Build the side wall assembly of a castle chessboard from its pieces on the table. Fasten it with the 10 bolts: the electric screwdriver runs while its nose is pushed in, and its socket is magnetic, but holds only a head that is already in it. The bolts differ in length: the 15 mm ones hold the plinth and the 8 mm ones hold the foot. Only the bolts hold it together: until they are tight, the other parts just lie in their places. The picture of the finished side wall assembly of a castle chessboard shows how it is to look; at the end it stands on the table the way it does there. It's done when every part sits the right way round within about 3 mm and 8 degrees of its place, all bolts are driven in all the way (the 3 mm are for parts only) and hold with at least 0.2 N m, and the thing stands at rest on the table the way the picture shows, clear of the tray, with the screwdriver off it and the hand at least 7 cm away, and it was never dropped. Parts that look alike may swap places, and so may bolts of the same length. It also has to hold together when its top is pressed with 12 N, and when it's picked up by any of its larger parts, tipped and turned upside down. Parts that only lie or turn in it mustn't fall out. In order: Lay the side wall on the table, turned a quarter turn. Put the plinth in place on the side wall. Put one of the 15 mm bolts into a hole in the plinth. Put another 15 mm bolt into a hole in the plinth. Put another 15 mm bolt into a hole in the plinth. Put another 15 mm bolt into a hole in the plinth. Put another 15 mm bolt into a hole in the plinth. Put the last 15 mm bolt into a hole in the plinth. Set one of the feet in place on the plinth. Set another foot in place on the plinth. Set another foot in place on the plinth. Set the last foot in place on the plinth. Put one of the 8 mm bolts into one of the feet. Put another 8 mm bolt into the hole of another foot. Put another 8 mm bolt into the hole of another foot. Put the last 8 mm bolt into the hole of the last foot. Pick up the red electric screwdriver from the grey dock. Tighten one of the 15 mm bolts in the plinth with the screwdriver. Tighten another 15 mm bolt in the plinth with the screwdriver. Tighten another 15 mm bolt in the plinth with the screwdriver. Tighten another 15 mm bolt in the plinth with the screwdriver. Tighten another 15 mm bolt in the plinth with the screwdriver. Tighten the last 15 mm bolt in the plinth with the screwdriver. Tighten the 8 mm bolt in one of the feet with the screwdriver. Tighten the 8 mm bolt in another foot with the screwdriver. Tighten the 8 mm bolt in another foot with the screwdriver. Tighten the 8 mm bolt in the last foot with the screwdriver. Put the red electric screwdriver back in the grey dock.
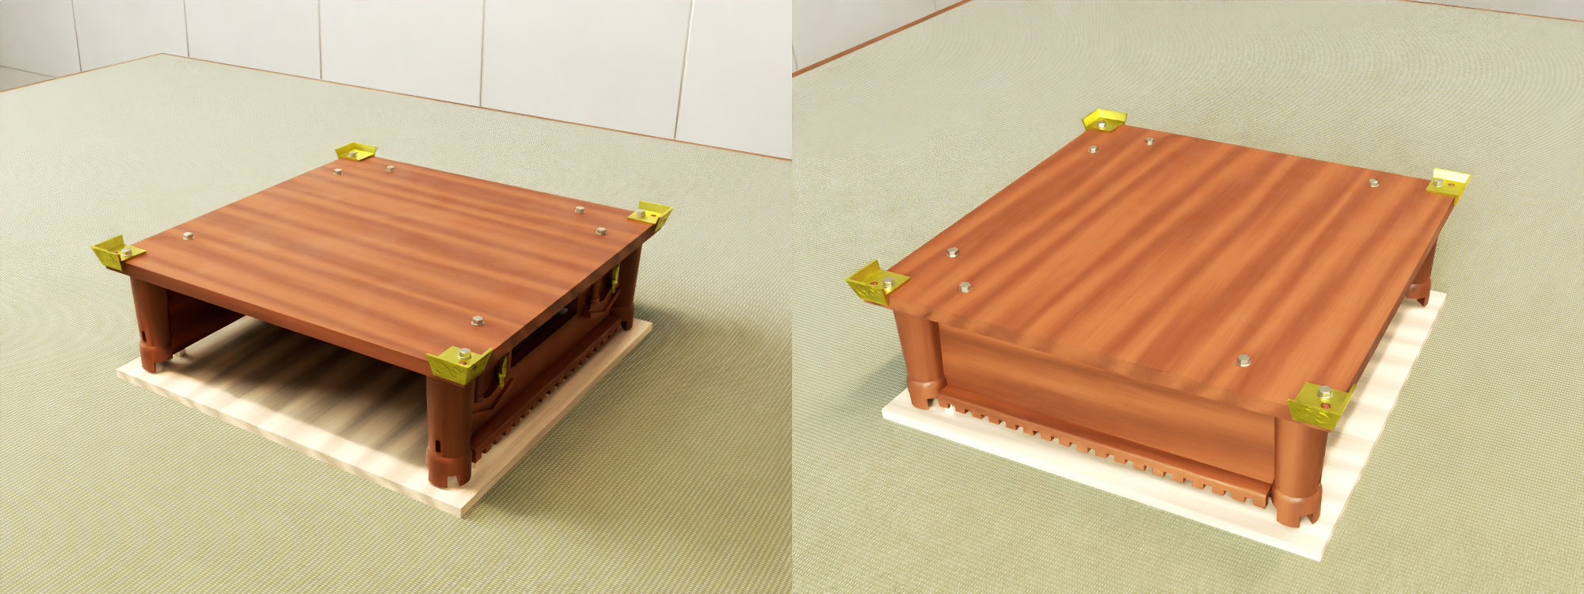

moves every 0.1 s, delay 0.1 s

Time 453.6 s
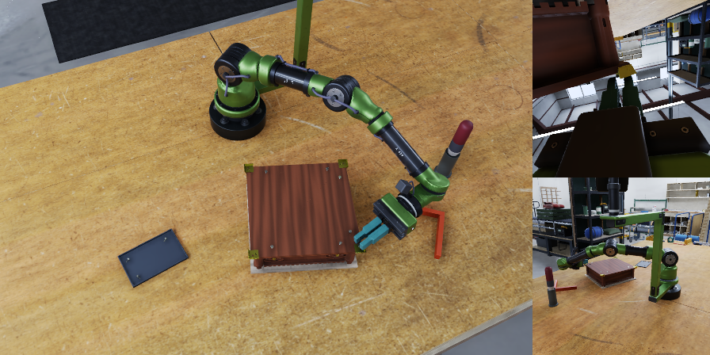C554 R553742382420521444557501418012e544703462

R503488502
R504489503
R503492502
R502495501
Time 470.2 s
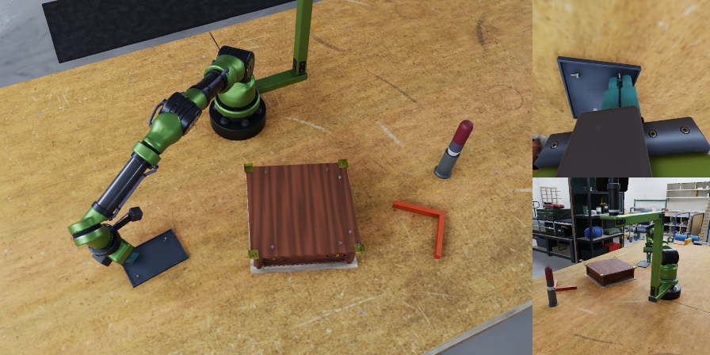C554 R417768385516596523419499558006e452690432

R502491502500501499500
R504486503500502498500
R513484509502505494500
R524484517504508490500
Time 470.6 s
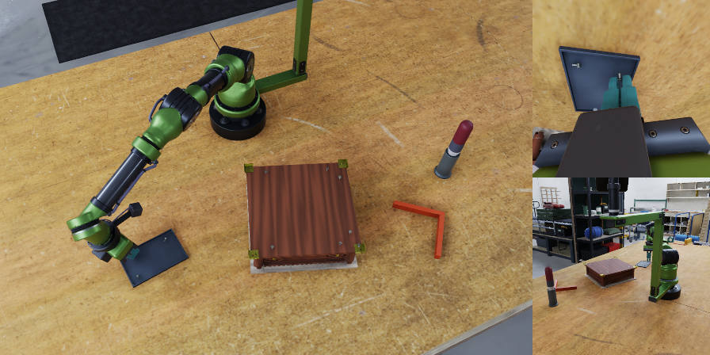C554 R419764386518596523420501560006e453688432

R533485524506511486500
R540485528507513483500e507478509
R545486530508515481500
R547486531509515481500
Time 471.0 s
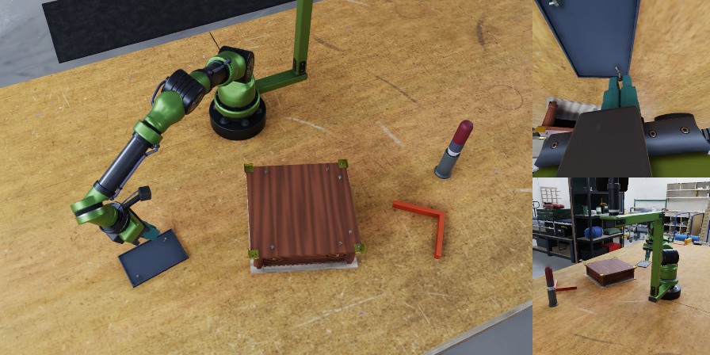C554 R434757397542587525433511574006e455678436

R548485531509514481500
R547484530509514481500
R547483528509514482500
R547481527509513482500
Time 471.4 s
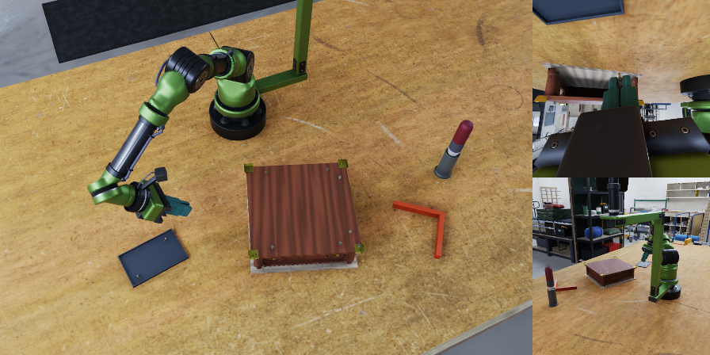C554 R454751410569569523455516588006e458668442

R546480527510513482500
R545479526511513482500
R543481524511512483500
R540484523510511484500e508491508
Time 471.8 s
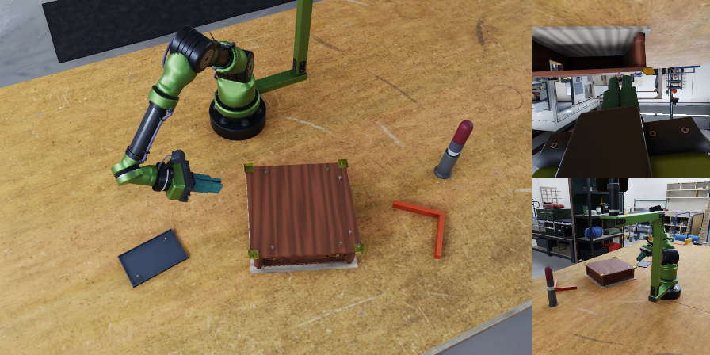C554 R473742422588545516477510597006e461660449

R534490520509509486500
R526495517507507489500
R516499511505504493500
R507502505503502497500
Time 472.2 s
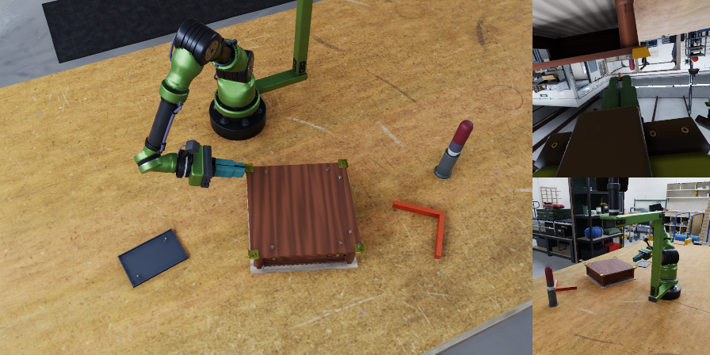C554 R486739430596527509490501600006e464657451

R503502501
R501501500
hold
hold
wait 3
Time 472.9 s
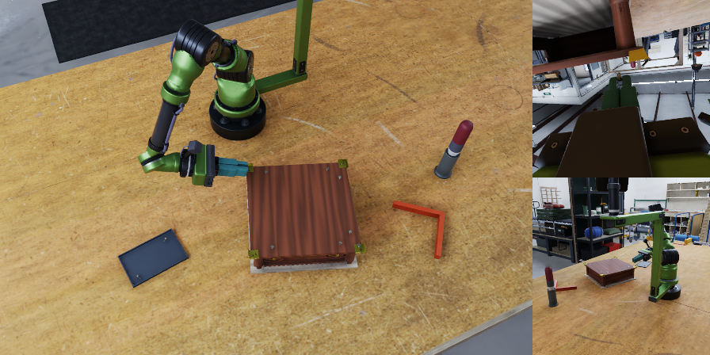C554 R488739431596526508491500600006e464658451

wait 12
R501500502
R502501505
R504501509
R505502511
R506503510
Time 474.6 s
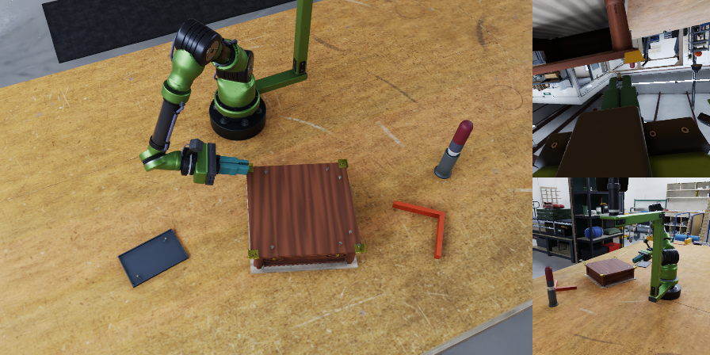C554 R488739433596525508491500600006e464657451

R505504508
R503504505
R502504502
R501504500
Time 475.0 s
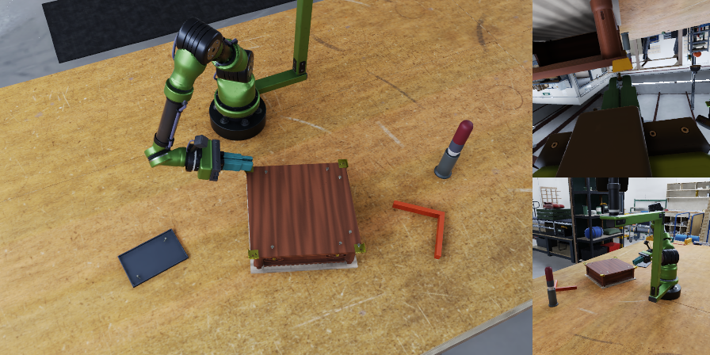C554 R490741436596526508491500600006e465657451

R500504500
R500503500
R500503500
R500503500
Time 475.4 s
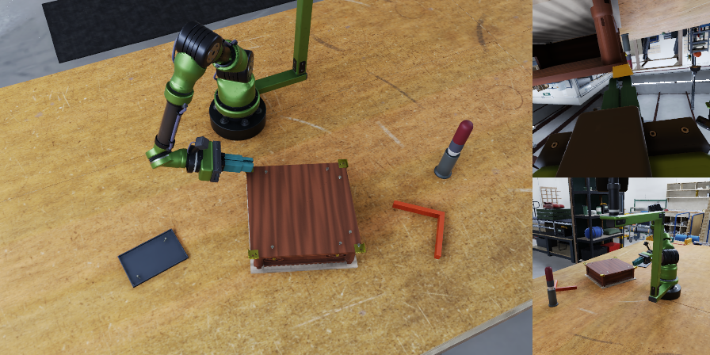C554 R491742436596526508491500600006e464658450

R499503500
R499502500
R500502500
hold
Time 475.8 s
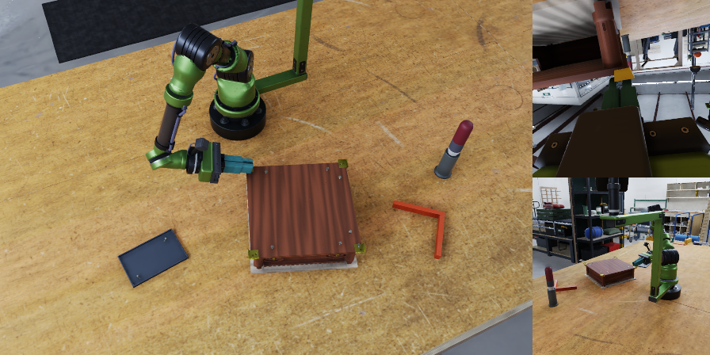C554 R490744436596526508491500600006e464659449

hold
hold
hold
R500500500500500499514
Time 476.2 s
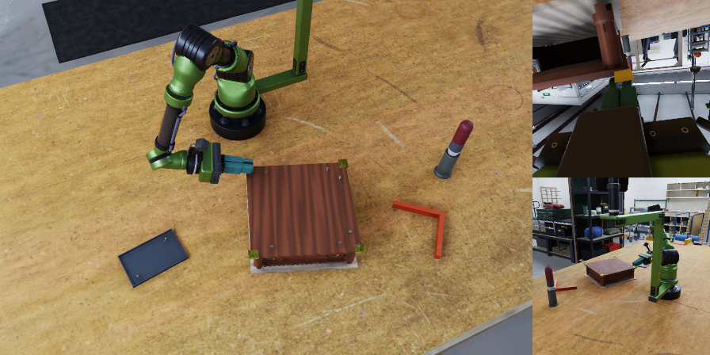C554 R491744436596526509491500600006e464659449

R500500500500500499504
R500500500500500500500
hold
hold
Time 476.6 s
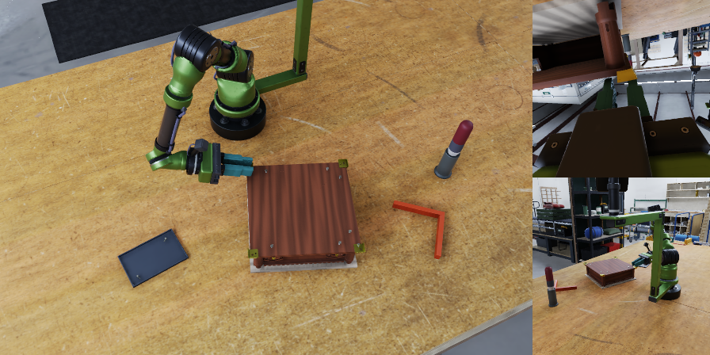C554 R491744436596525508491500600020e464659449

hold
hold
R500499500
R500497500500500500514
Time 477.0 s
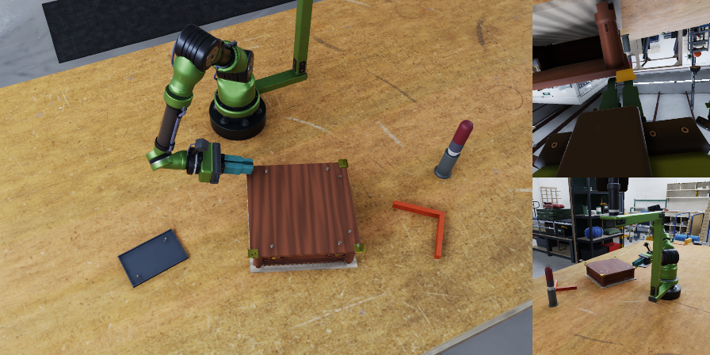C554 R491744436596525508491500600010e464659449

R500493500
R499490500
R497489500
R495490500
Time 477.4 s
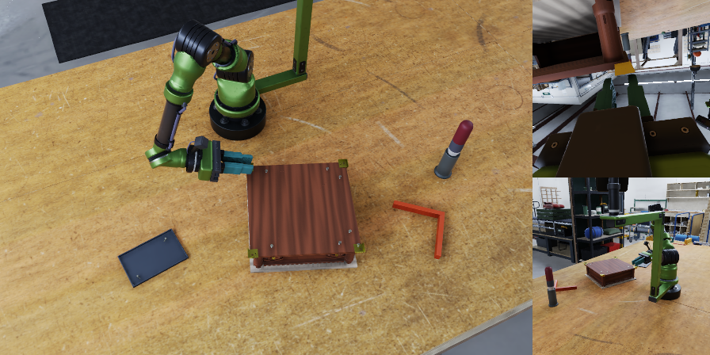C554 R490741436596525509491500600024e464657451

R496492500
R498494500
R499496500
hold
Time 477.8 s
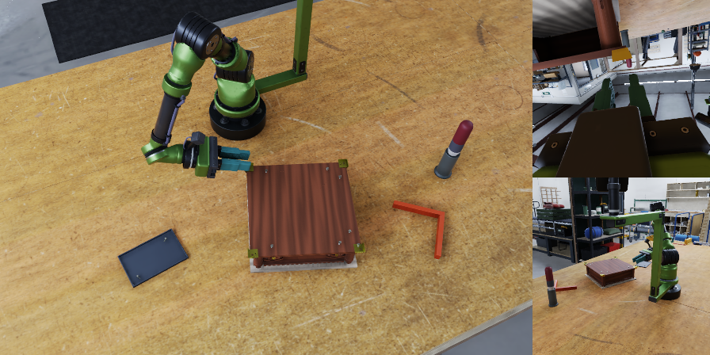C554 R489738436596525508491500600024e464655454

hold
hold
hold
hold
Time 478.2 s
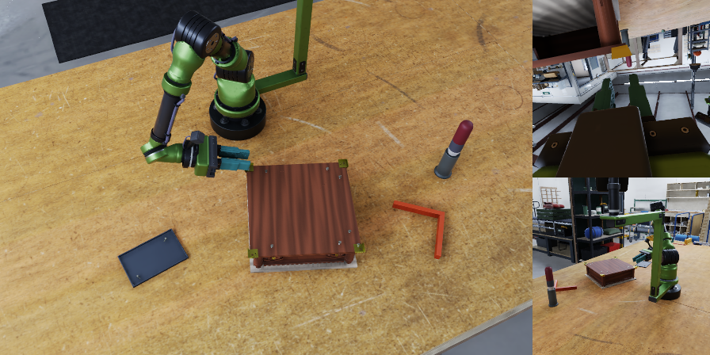C554 R489737436596525508491500600024e464655454

hold
hold
hold
hold
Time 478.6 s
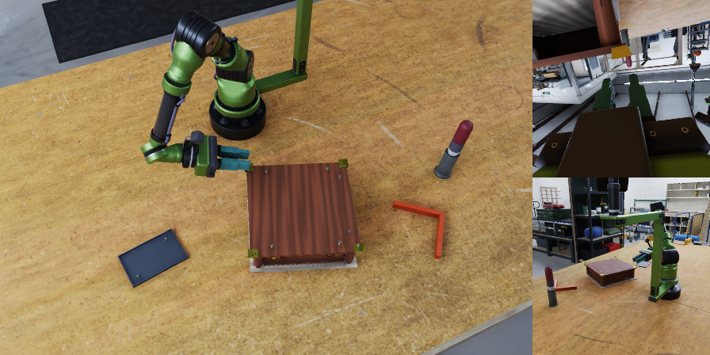C554 R489737436596525508491500600024e464655454

hold
hold
hold
hold
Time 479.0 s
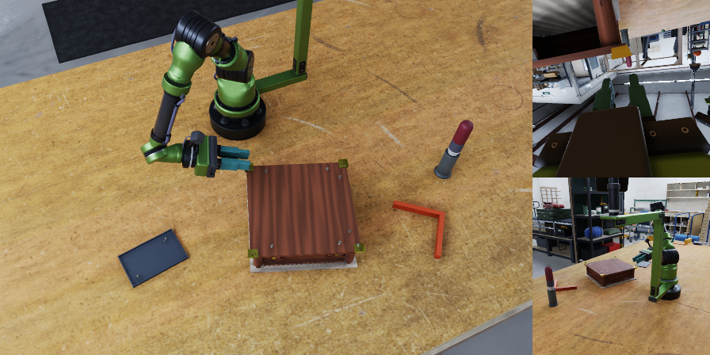C554 R489737436596525508491500600024e464655454

hold
hold
hold
hold
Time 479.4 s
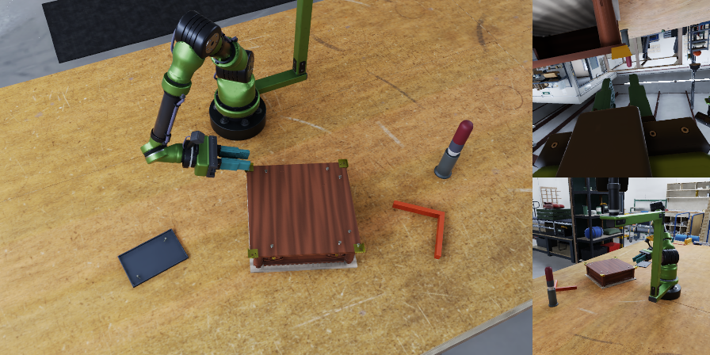C554 R489737436596525508491500600024e464655454

hold
hold
hold
hold
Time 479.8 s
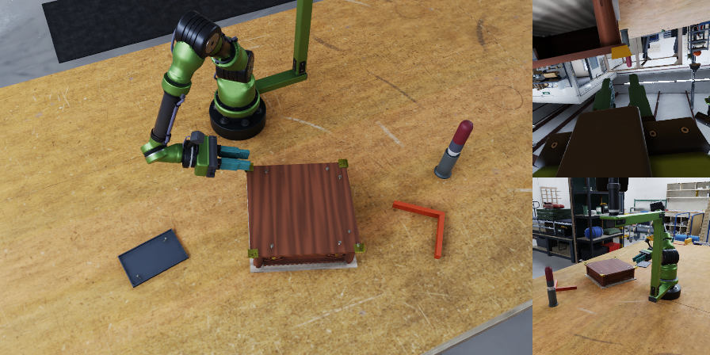C554 R489737436596525508491500600024e464655454

hold
hold
hold
hold
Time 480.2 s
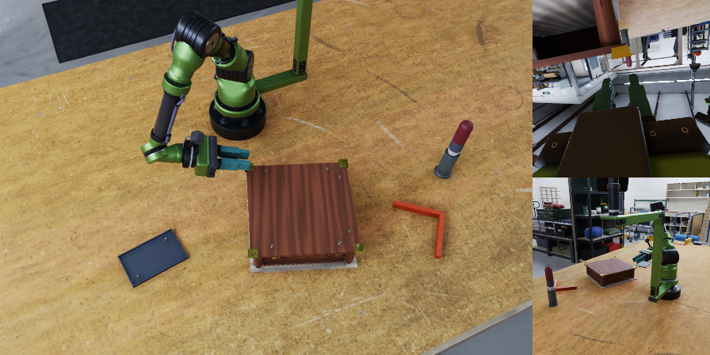C554 R489737436596525508491500600024e464655454

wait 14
R499500500500500500504
R499499499500499500500
R498497496500497500500
R494496491500493501500
R488498485500489501497
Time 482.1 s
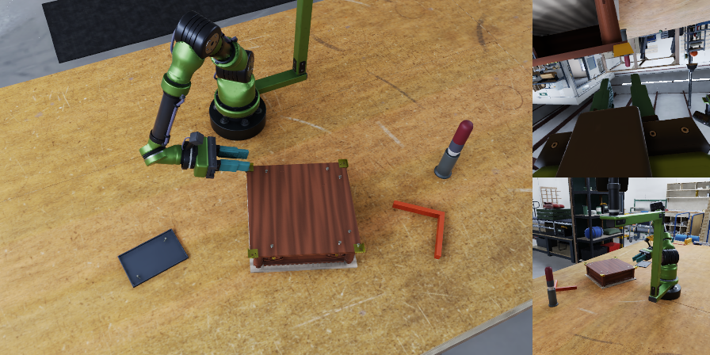C554 R488736435596525512488500599028e464655454

R481503478499483503500
R475508473499478505500
R471513470498476508500
R467517470495476512500
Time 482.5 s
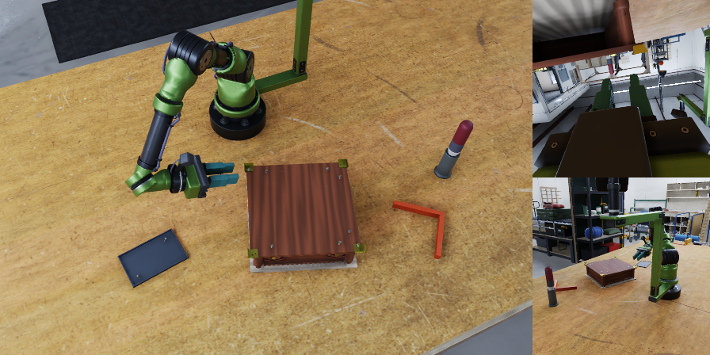C554 R479738425587531537461499592025e460662448

R463519471492476515500
R460520473490477518500
R460521475486479520500
R462522477483481520500
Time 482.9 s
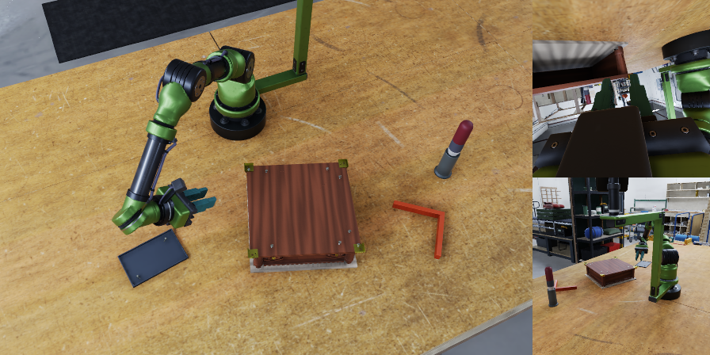C554 R463747412560555558432497573025e456673439

R463521479481482520500
R465520481480483520500
R468518482479486518500
R472517484479488516500
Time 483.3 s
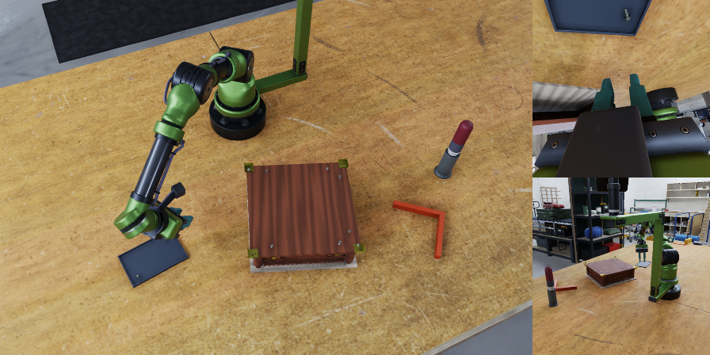C554 R448755403526583550416493555025e461673438

R478515487482490513500
R485513491487493509500
R491509495492496505500
R496504498496498503500
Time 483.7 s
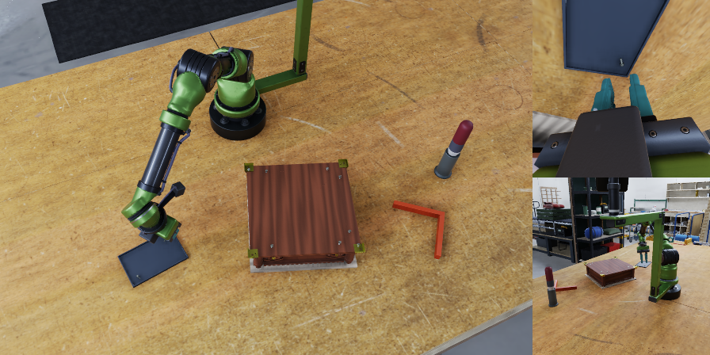C554 R439762398506595531411491545025e464668441

R499501499
hold
R500501500
hold
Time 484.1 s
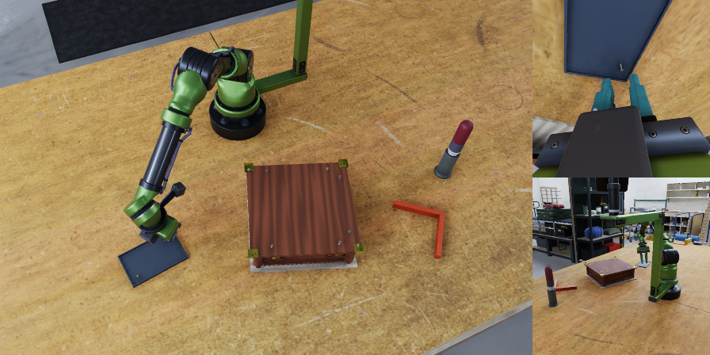C554 R439762398504596529411491544025e465667442

hold
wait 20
R500500500499500500487
R500501501
R500503502
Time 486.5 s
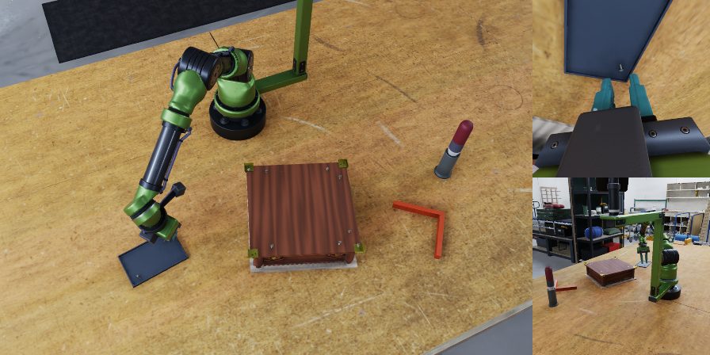C554 R439762398504596528411491544025e464667442

R499505502
R499506502501499500500
R499506502
R500506502
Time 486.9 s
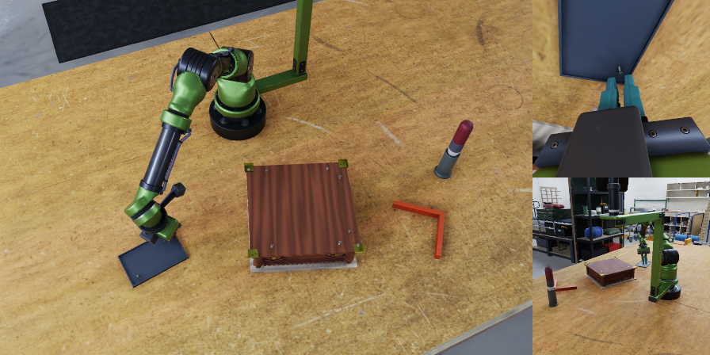C554 R438765399504596529411491544012e464667441

R500505501
R500504500
R499503500
R500503500
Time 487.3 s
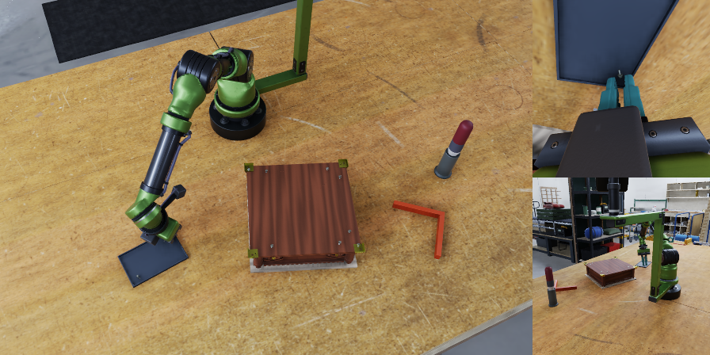C554 R438767399504596529411491544012e464668441

R500503500
R500503501
R500502501
hold
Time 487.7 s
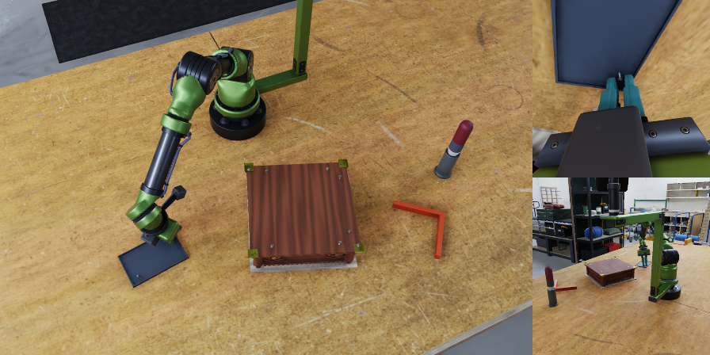C554 R438768399504596529410491544012e464669440

R500501500500500500488
hold
hold
hold
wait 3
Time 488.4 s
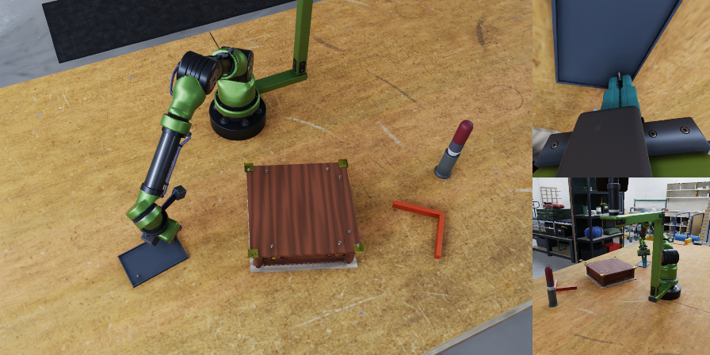C554 R438768399504596529411491544006e464669440

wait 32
R500499500
R501496500
R503490500500502499500
R506485499502505498500
R512483498505512497500
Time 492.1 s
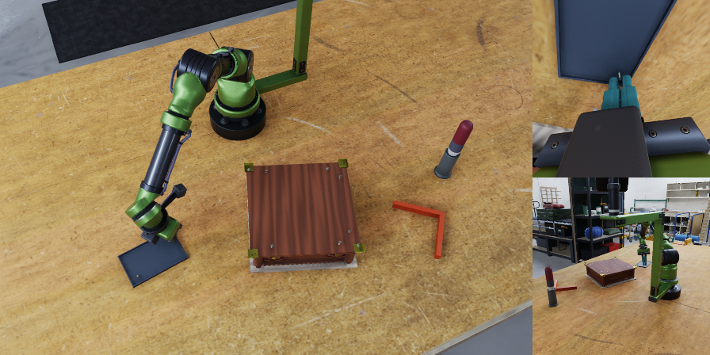C554 R439765399506596529411491546006e464668441

R519483498508518495500
R525483498510524492500
R530483497510528489500
R533484495509530487500
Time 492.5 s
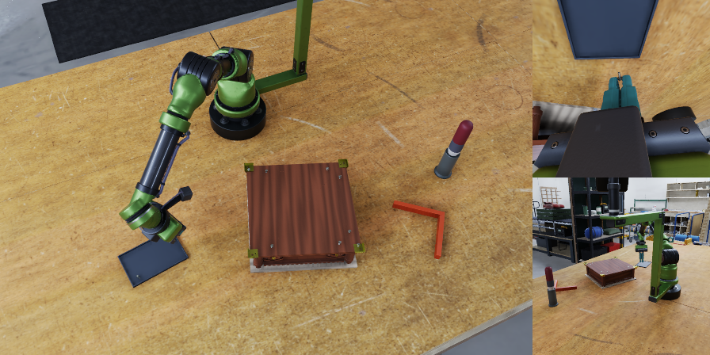C554 R448757399524590536428491569006e464669440

R535484493508531486500
R534485492507531486500
R533487492505530485500
R533487491503530485500
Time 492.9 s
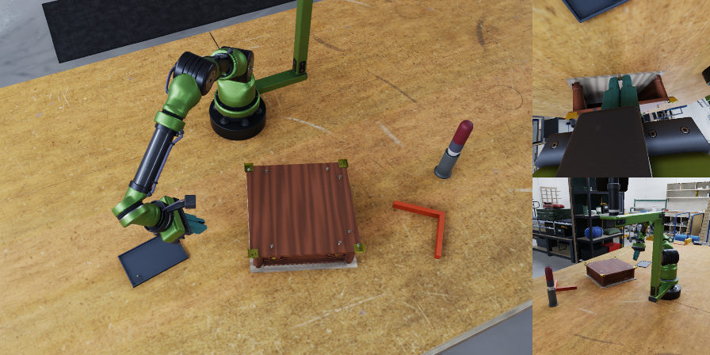C554 R463751396556578527465493593006e462669440

R532487490502530484500e506487509
R530487490500530484500
R529487489498530485500
R528487488496530485500
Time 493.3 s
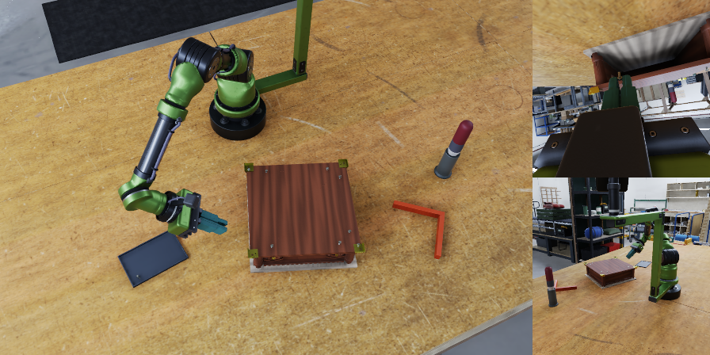C554 R477745392579561497508494600006e464664444

R528487488494530485500
R526488488493530486500
R525489487492530487500
R524491487490530488500
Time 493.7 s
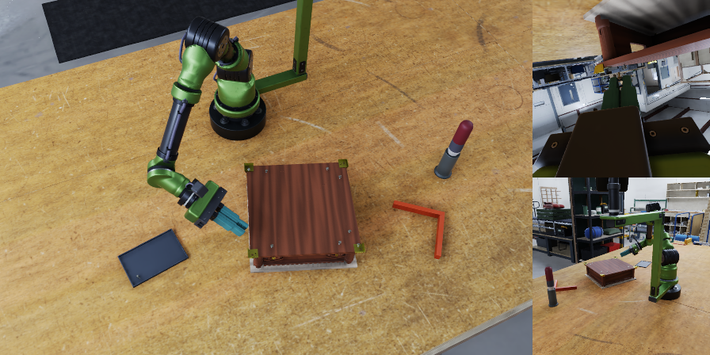C554 R489740387580541456550496587006e469656452

R521493488490528490500
R516497491491523492500
R511500494493517495500
R506502496496511497500
